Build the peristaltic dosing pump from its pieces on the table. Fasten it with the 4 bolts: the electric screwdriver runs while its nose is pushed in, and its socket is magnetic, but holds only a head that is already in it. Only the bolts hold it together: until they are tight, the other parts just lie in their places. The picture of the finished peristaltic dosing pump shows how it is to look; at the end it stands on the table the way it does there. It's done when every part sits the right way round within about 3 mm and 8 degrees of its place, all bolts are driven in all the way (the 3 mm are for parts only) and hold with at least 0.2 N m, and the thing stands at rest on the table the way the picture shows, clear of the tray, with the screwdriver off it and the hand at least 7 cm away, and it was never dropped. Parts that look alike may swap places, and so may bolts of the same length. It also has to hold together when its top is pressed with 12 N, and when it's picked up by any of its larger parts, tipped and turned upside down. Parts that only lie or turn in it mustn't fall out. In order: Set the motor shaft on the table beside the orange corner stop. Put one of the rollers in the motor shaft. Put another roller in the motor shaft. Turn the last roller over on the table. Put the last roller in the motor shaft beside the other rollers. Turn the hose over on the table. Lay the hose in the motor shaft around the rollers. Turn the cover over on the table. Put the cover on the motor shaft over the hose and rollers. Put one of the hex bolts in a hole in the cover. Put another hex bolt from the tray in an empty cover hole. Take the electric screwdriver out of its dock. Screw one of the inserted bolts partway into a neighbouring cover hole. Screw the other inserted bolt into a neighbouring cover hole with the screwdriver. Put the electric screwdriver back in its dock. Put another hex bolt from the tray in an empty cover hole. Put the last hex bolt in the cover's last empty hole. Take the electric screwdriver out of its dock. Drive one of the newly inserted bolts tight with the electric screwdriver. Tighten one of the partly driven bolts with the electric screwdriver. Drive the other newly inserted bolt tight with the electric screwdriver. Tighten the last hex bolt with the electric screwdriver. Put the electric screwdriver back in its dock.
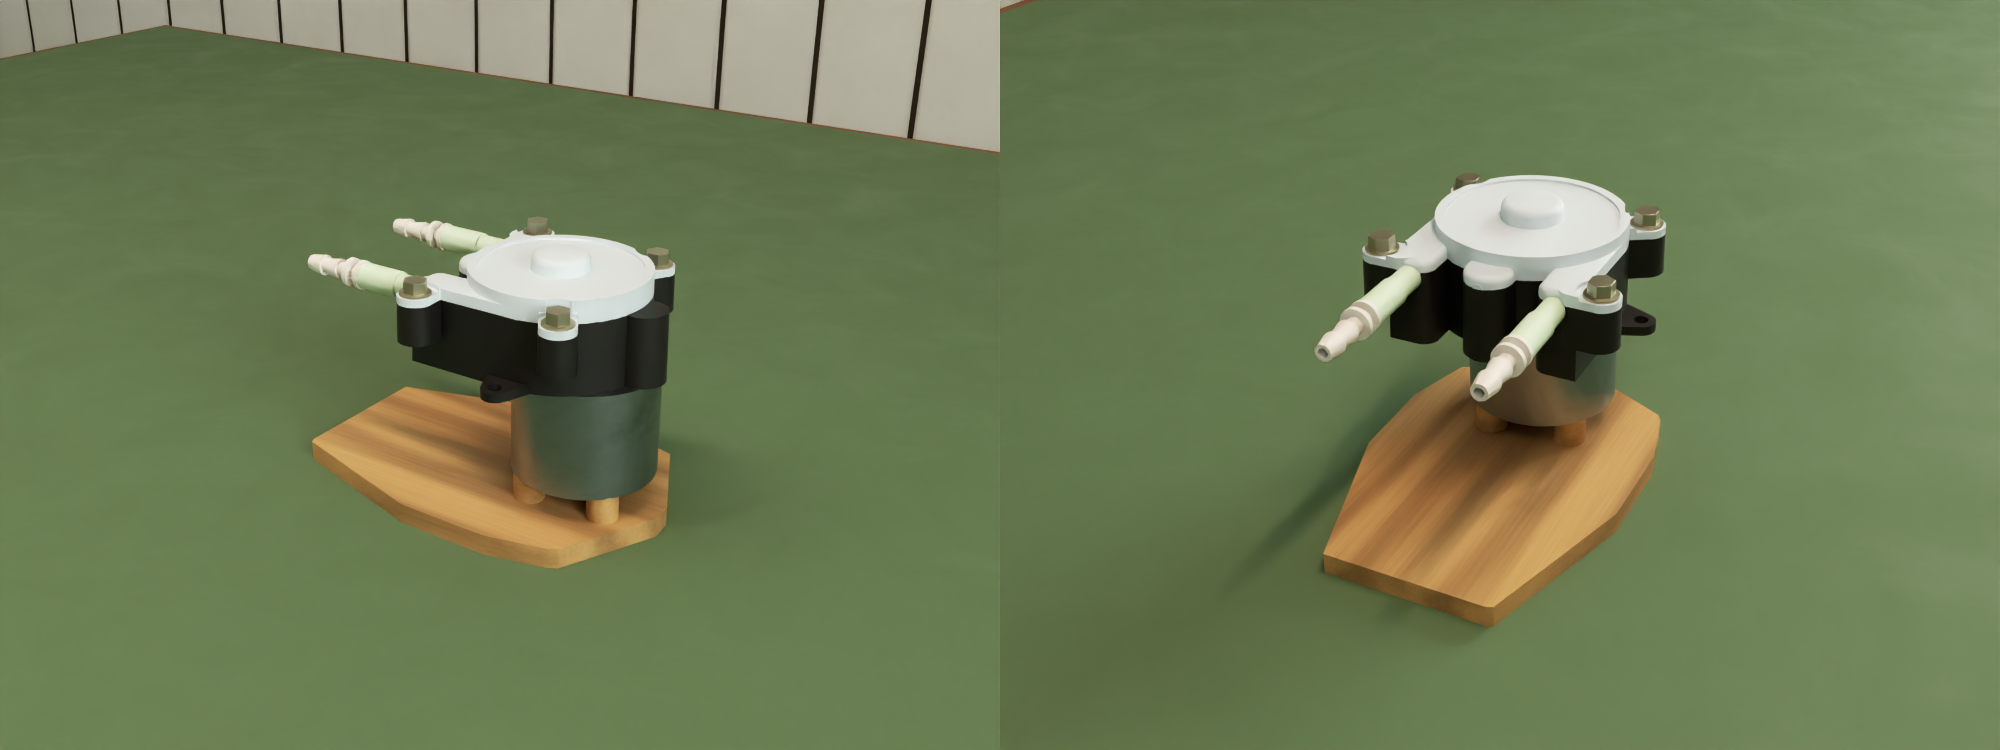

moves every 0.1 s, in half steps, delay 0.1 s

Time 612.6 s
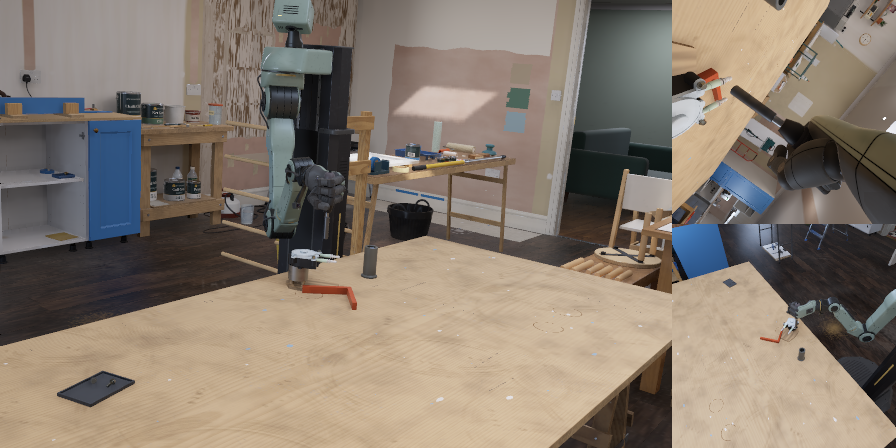C513 R495589728478505403598502478000t544575623i527547579m507547579r487544572e461637851

R567490531502464501500m501508493
R570494530502464501500i501509490
R572500531501462498500r499509494
R570508530501462498500
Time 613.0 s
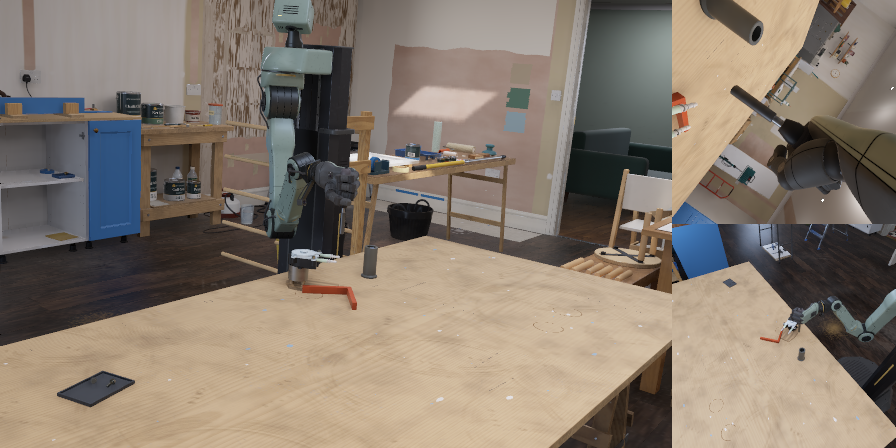C513 R511586735504505400600503504000t544575623i527547579m507547579r487544572e461636849

R569514532502462501500
R573520533502462501500i500509490m500508493
R569524532502464501500
R561524531503468499500m499508493
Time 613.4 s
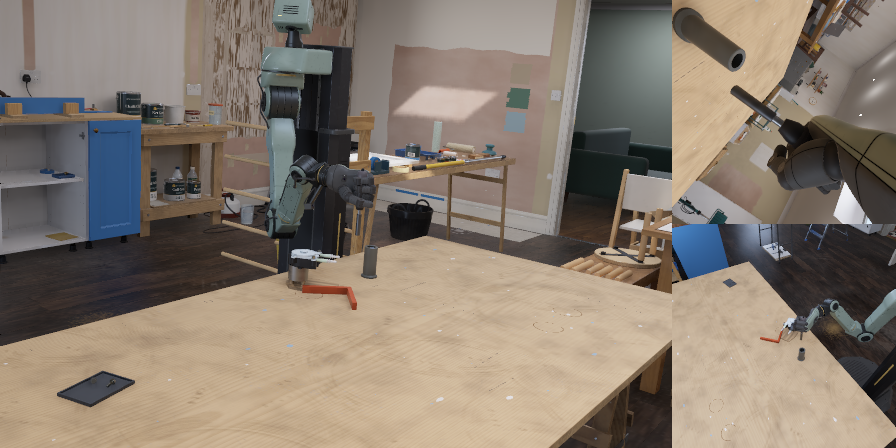C513 R528589742531505405595502531000t544575623i527547579m508547579r487544572e462636848

R548520526503472499500r499508493
R535514520502478501500
R521508512502488501500
R509502505r499508493
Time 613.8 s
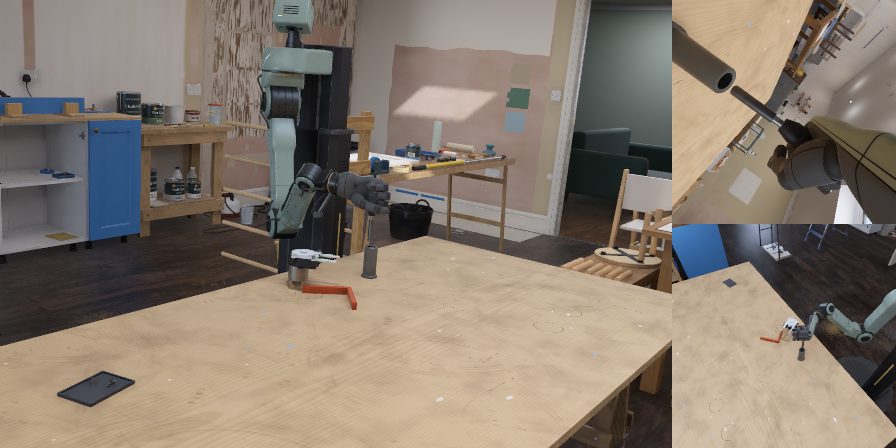C513 R539594748550505413587502550000t544575623i526547579m507547579r487544572e463636847

R502500501502498501500
hold
hold
Ri501508490
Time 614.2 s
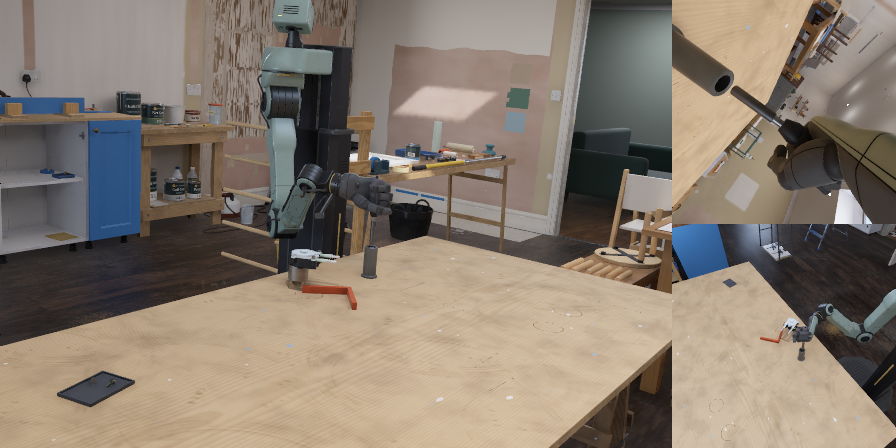C513 R541594748551506414586502552000t544575623i526547579m507547579r487544572e464636847

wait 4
Rm501508493
R499498502499500502500
hold
Ri501508490
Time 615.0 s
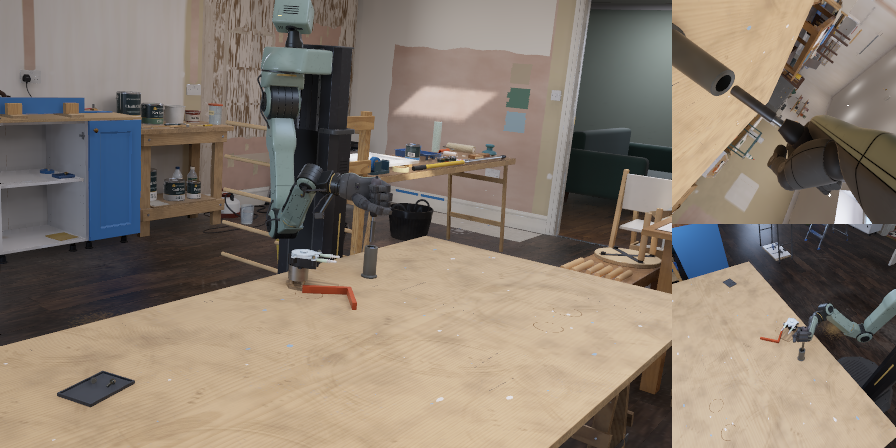C513 R541594748551505414586503552000t544575623i527547579m507547579r487544572e464636847

R500500500
hold
Rm500508493
hold
R500502500
R498510499
R496514499m499508493
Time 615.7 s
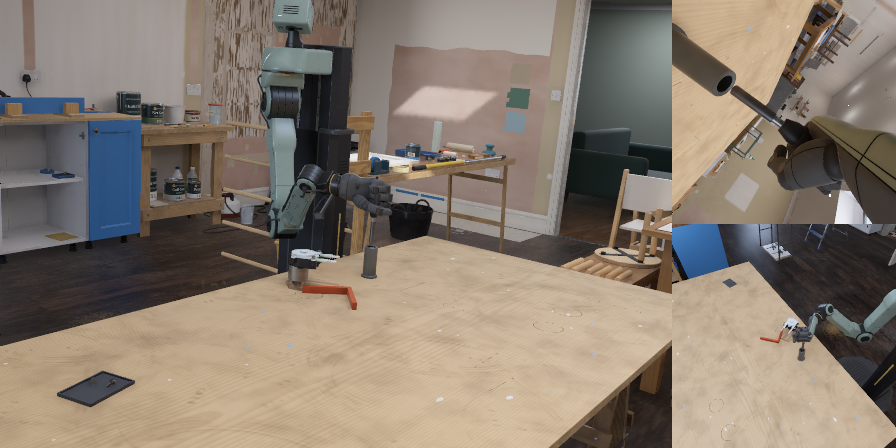C513 R541595748551505414586503552000t544575623i527547579m507547579r487544572e464636847

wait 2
R500498500
hold
R500500500
R500502500
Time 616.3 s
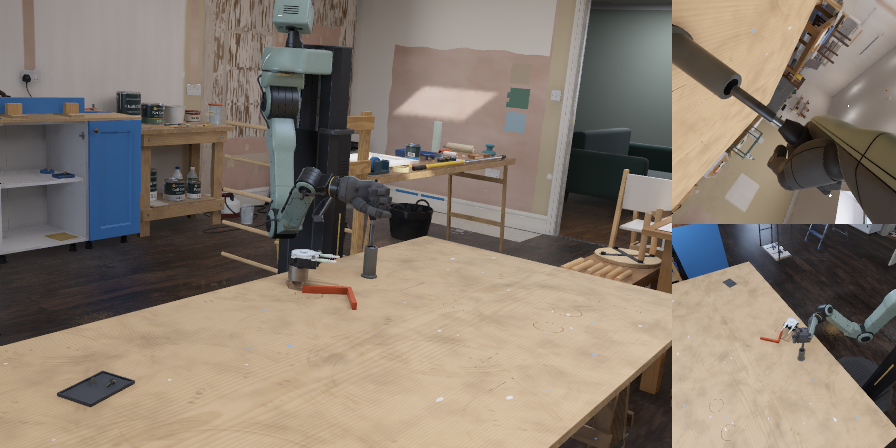C513 R540597748551505414586503552000t544575623i527547579m507547579r487544572e463636848

R500504500
R500506500
R500506500
R499506502m500509493
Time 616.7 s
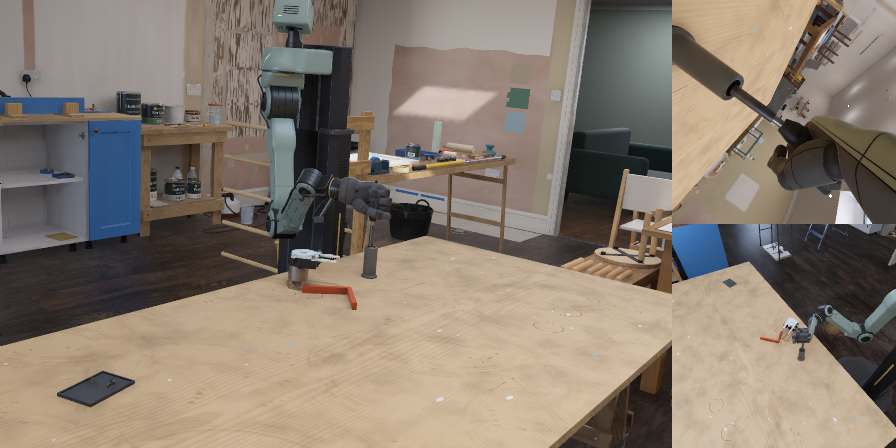C513 R540598748551505414586503552000t544575623i527547579m507547579r487544572e463636848

R499508502
R500508500
R500508500
R500508500
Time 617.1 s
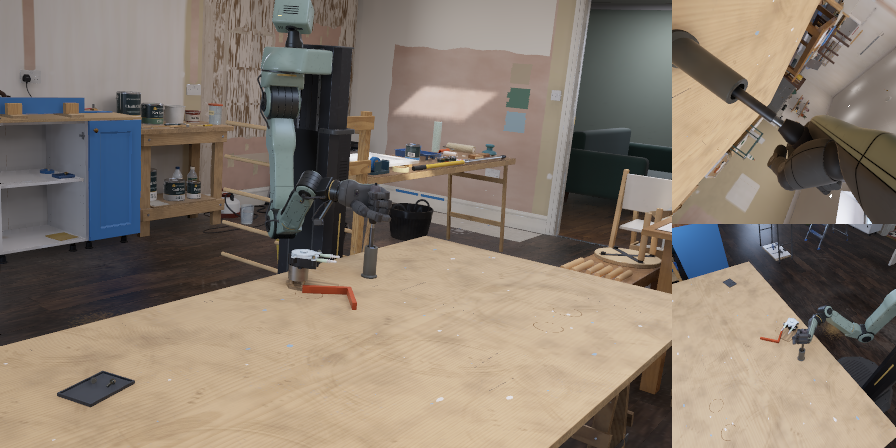C513 R540599748551505414586503552000t544575623i527547579m507547579r487544572e463636849

R499506502
R499502502m501509493
hold
hold
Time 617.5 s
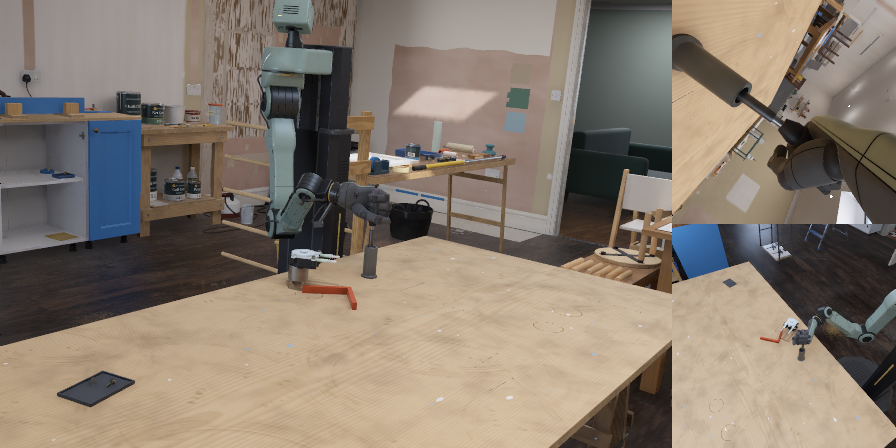C513 R540601748551505414586503552000t544575623i527547579m508547579r487544572e462637850

hold
R500502500r500509494
R500516500
R500532500m500508493
R500536500i501508489
R499538502
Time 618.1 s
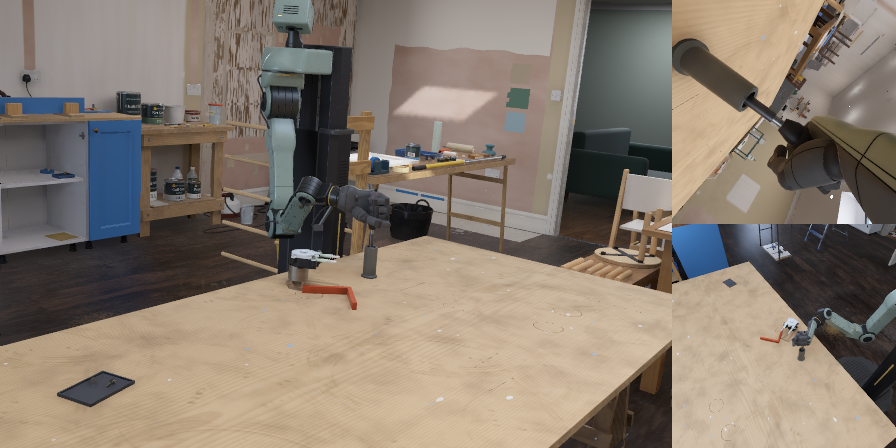C513 R540605748551505414586503552000t544575623i527547579m508547579r487544572e462637852

R499538502m499508493
R498538499
R500534500r499508493
R499528502
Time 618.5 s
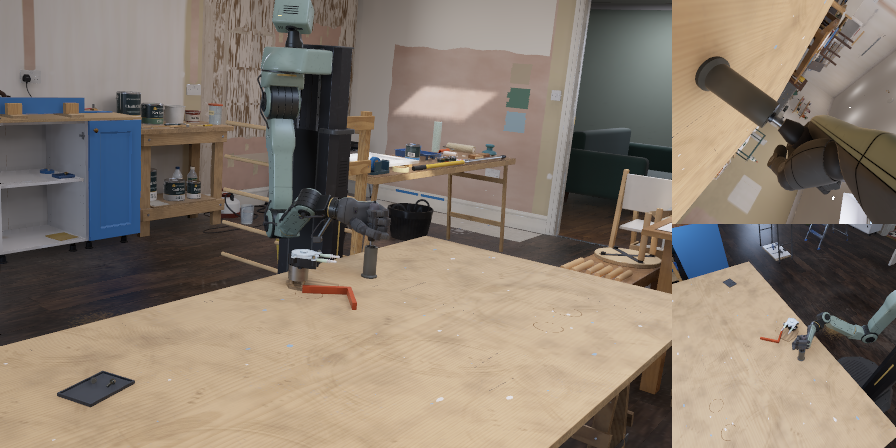C513 R540613748552505414586503552000t544575623i527547579m507547579r487544572e461638855

R499516502501498503500
hold
R500498500502500501500
hold
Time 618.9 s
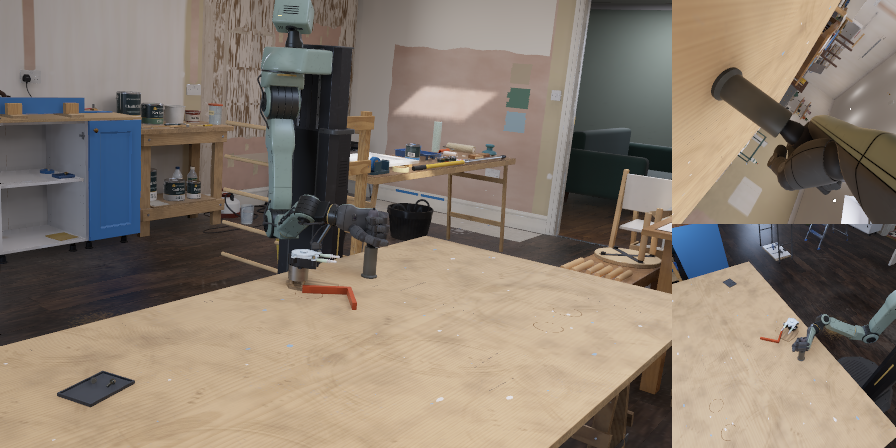C513 R540617748552506415585503552000t544575623i527547579m507547579r487544572e460638857

hold
R500500500
R500502500
R500502500r499509494
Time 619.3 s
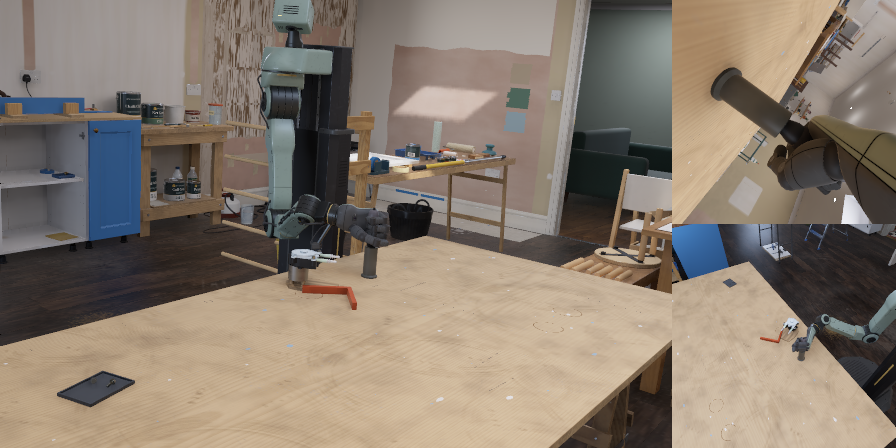C513 R540617748552506415585503552000t544575623i527547579m507547579r487544572e460638857

R500502500i501509490m500509493
R500502500
R499504502
hold
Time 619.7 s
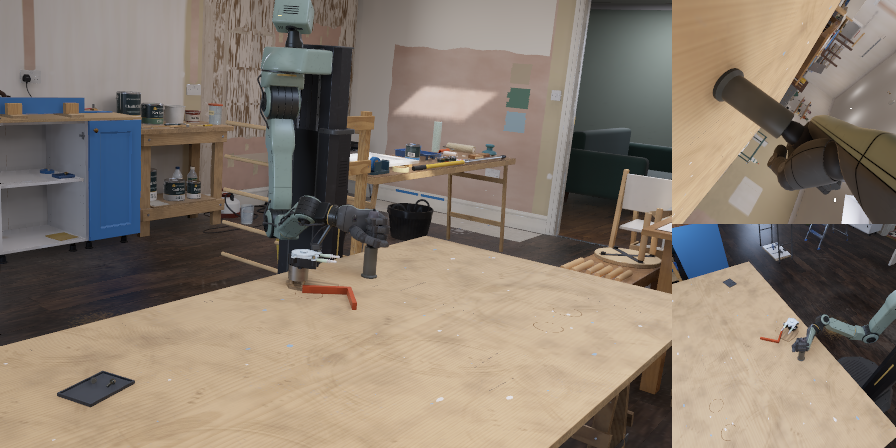C513 R540618748552506415585503552000t544575623i527547579m507547579r487544572e460638857

R497504501
hold
hold
R497500501r499508493
hold
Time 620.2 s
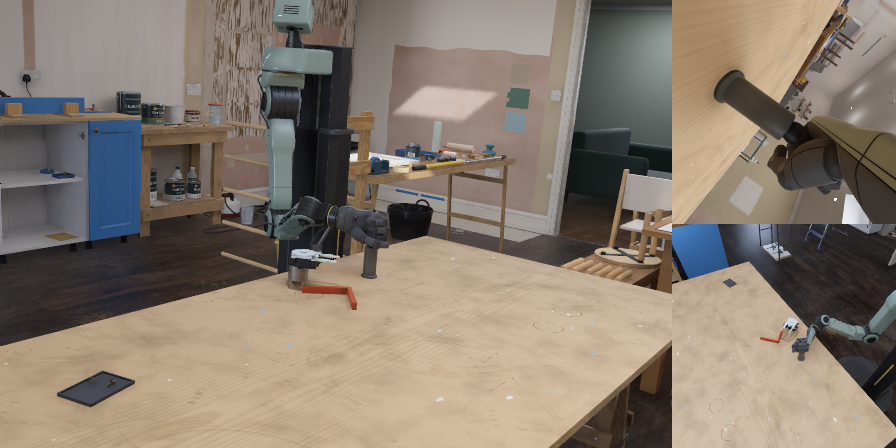C513 R541619748551506414586503552000t544575623i527547579m507547579r487544572e460638857

hold
Rm501508493
hold
hold
R497502501
hold
Rm500508493
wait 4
Rm499508493
hold
hold
hold
R497502501498498499500i500502499m500501499r500501499
Rt499497505i500497509m500500503r500501500
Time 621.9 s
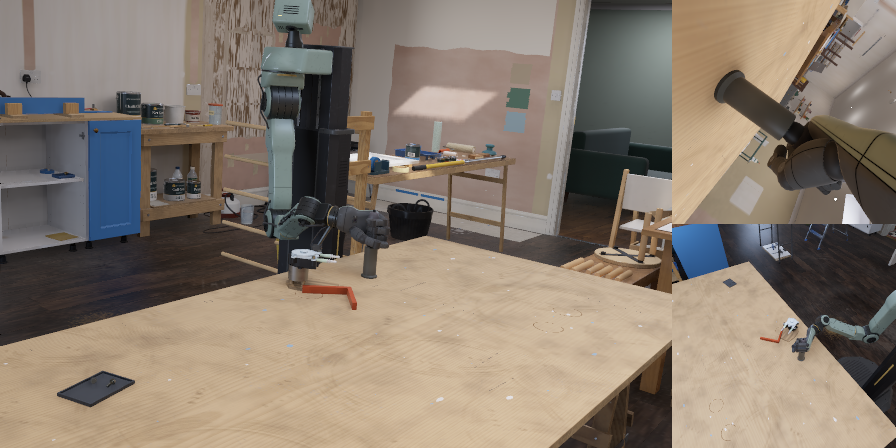C513 R541619748551506414586503552000t544575623i527547580m507547579r487544572e460638857

Rt498479518i500500539m500501521r500498512
Rt488450527i501530566m499529557r499511547
Rt482431520i502571562m499565565r497549569
Rt483444509i504571534m499575546r500575558
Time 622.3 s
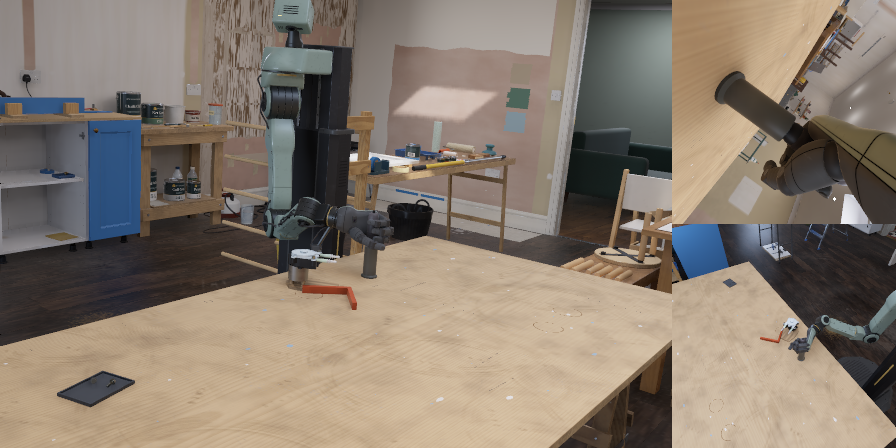C513 R540619748552505415585503552000t539542647i527557635m507555621r483543604e460638857

Rt486462498i499549502m499546514r501568527
Rt491480496i498520496m500519501r497541503
Rt493488496i498510497m500510499r498518498
Rt497493498
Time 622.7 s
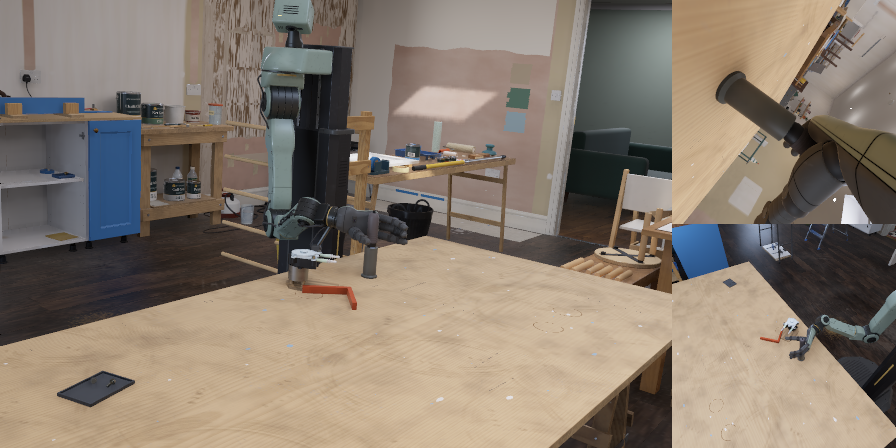C513 R540619748552505415585503552111t521491649i527624649m505618650r485621647e460638857

hold
hold
hold
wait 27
R495494507
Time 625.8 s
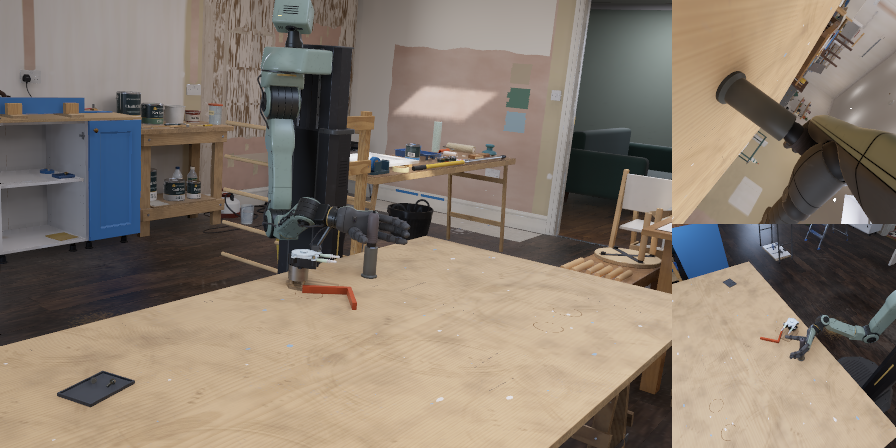C513 R540619748552506415585503552115t519487647i527621650m505626650r484626646e460638857

R489484519
R481474534
R475464544
R470456553
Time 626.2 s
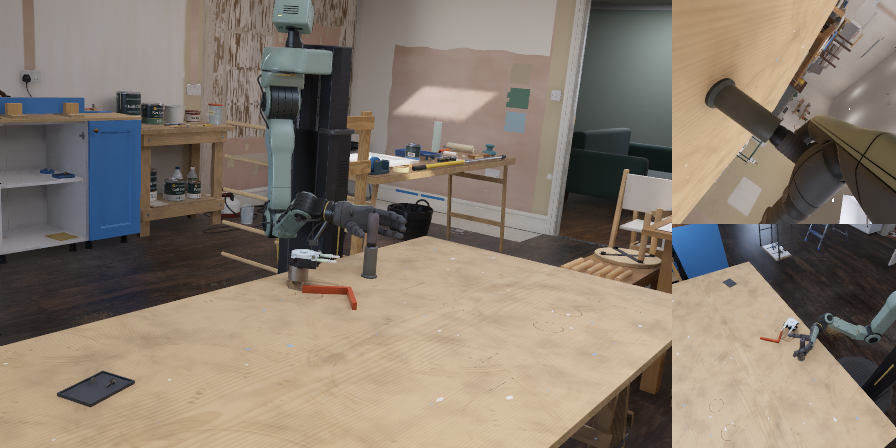C513 R537615754552505415585503552115t519487647i527621650m505626650r484626646e459639860

R466452558
R465452560
R468452558
R470458551
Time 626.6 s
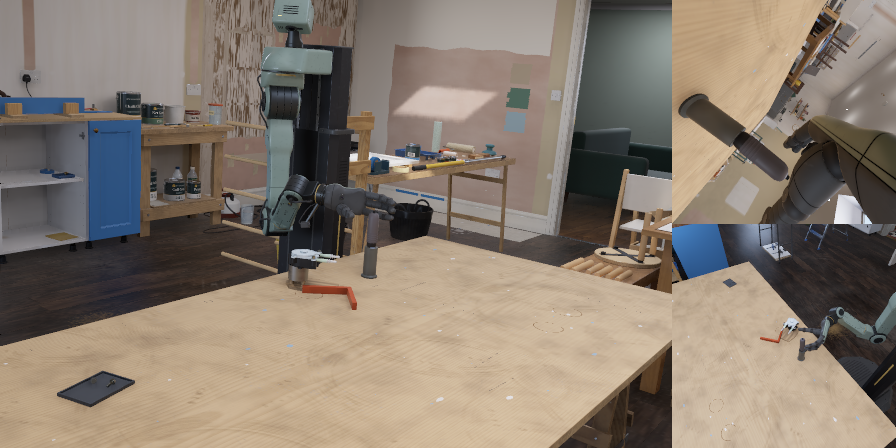C513 R529604766552506415585503552115t519487647i527621650m505626650r484626646e456639869

R475468540
R485480524
R495492509
hold
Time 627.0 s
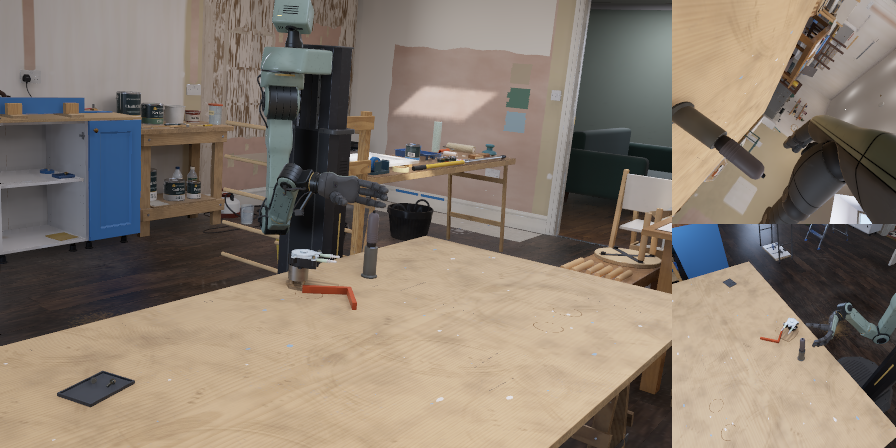C513 R525598774552505415585503552115t519487647i527621650m505626650r484626646e454640874

hold
R500500500
Rm500499500
Ri498504498m500482499r500491501
Ri495504498m500445482r500456495
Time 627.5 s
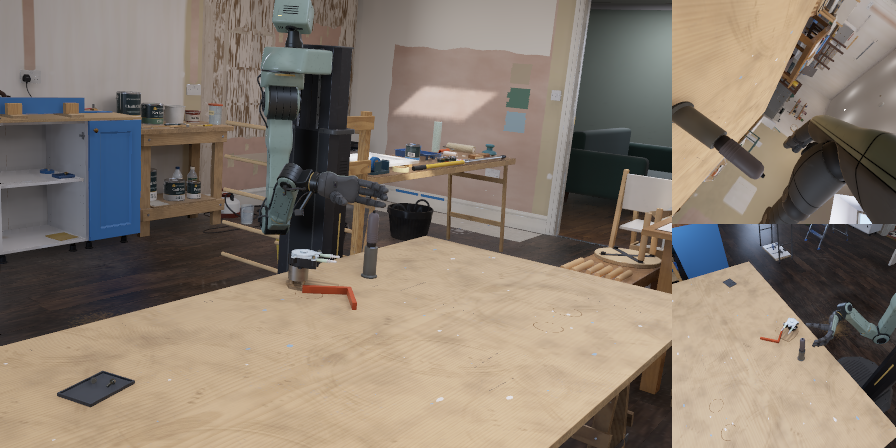C513 R525598774552505415585503552115t519487647i527621650m505625650r484626646e454640874

Ri493504498m501436458r502427464
Rm503450445r503436441
Rm502479458r503467446
hold
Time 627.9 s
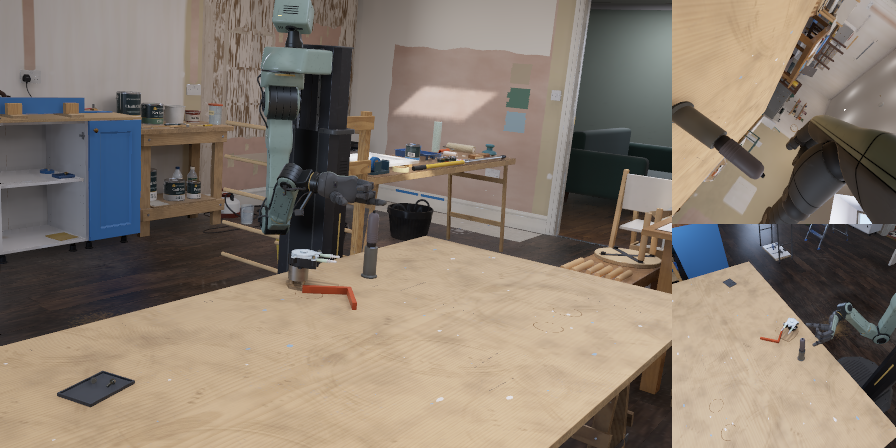C513 R525598774552505415585503552083t519487647i520622649m507555602r486549601e454640874

Rr501498490
Rr500501494
Rm500500499r500501495
hold
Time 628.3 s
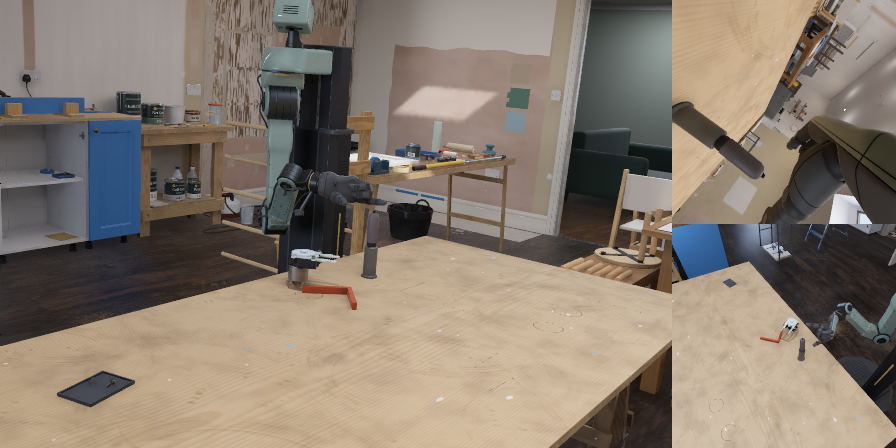C513 R525598774552505415585503552082t519487647i520623649m508553590r487548582e454640874

hold
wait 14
R499498497503502499500t500503501i500497501
R495490490504506495500t500506501i500493501
R490484481508510490500t500509501i500490501
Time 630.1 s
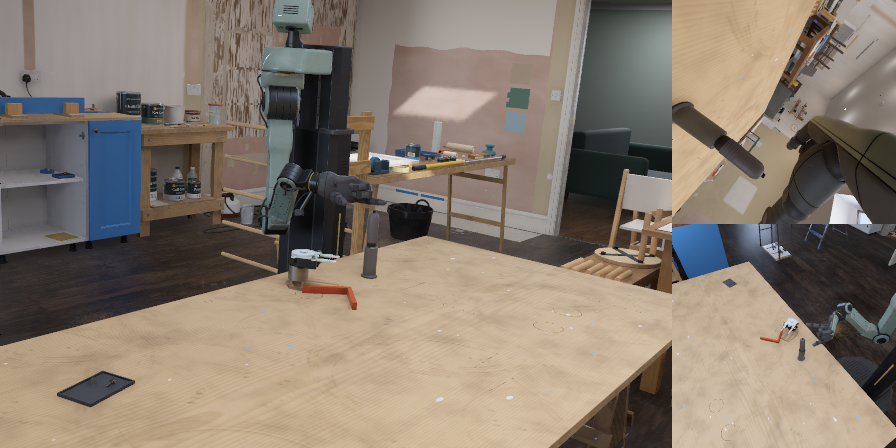C513 R525598774552506415585502552081t519487648i520622649m508553590r487548580e454640874

R485480471511516483500t500510501i500490500
R483478466514518480500t500511500i500490499
R481480465515520478500t500511500i500490500
R479482464515522476500t500510500i500490495
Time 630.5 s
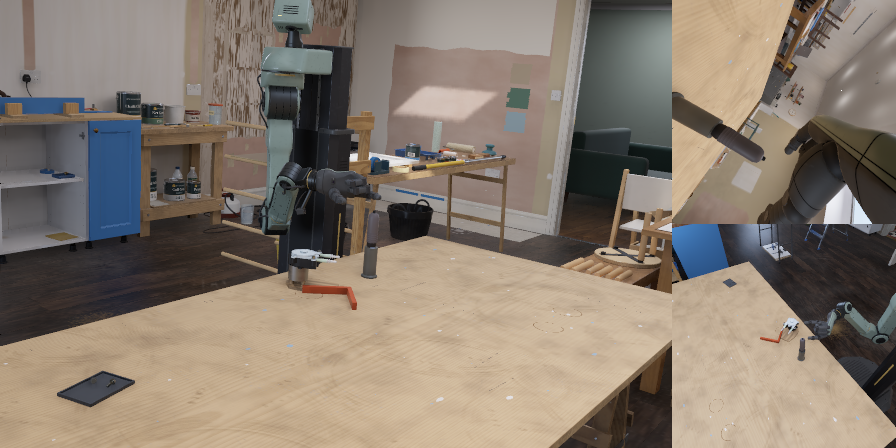C513 R522594768543508410590488542063t520499649i520609650m508553590r487548580e455640872

R479486464515522476500t500508498i500490489
R480490463515522476500t500509492i501490484
R480492463515522476500t501511486i502491485
R480494463517522478500t502511482i502491491
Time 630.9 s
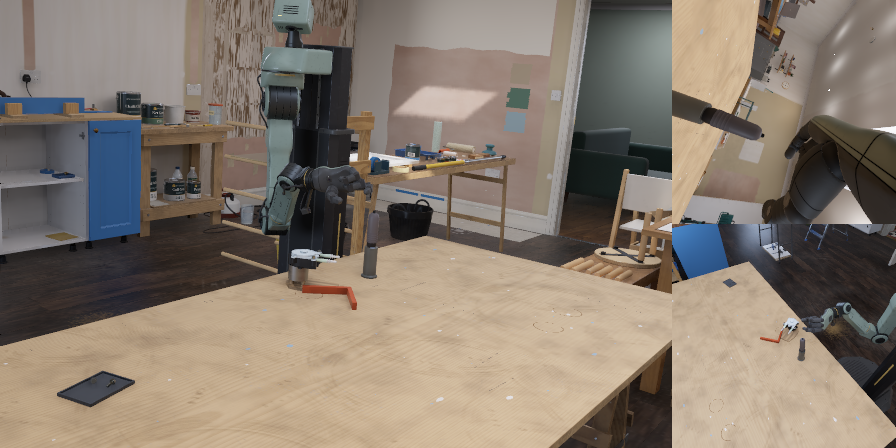C513 R516591759530513405591467525043t520512647i520594639m508553590r487548580e455640872

R480496463517522478500t502509487i502490496
R478498462515524476500t501508493i501490499
R478500462515524476500t500509498i501489500
R479500464515522478500t500508499i501489500
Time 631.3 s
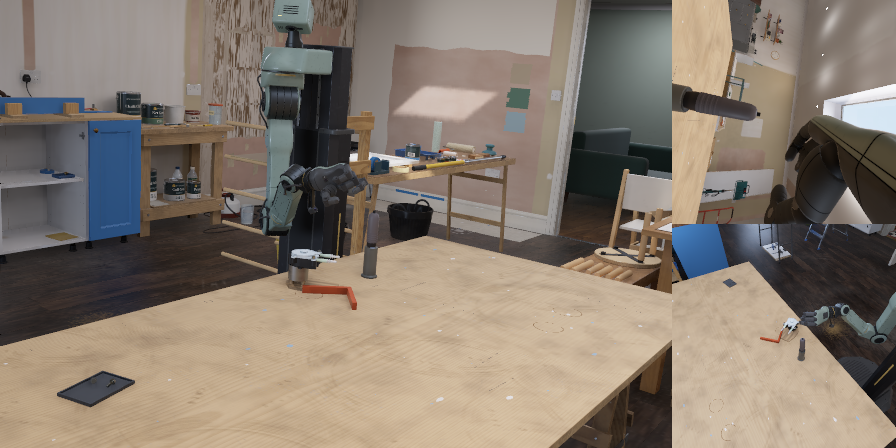C513 R511591751517521404586450504024t522525629i523582630m508553590r487548580e455639870

R479500464515522478500t500506500i500495500
R480502463517522477500t500506500i500495500
R479506464517522477500t500507500i500497500
R478508466517522477500t500509500
